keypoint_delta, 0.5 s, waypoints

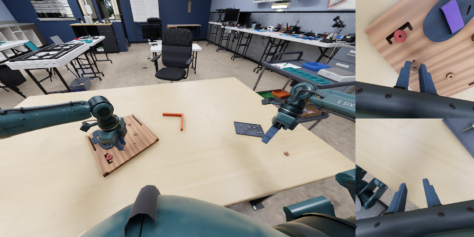R 370 396 314, -35 90 -27, 61 44 66, 34. L -248 437 311, 1 100 1, 5 -1 100, 19. Base. Head -12 42. Camera 496, 0 67 75, 100 0 0

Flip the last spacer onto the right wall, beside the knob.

R573510468563543551576504553 L500508499498501480500501518 B500500500
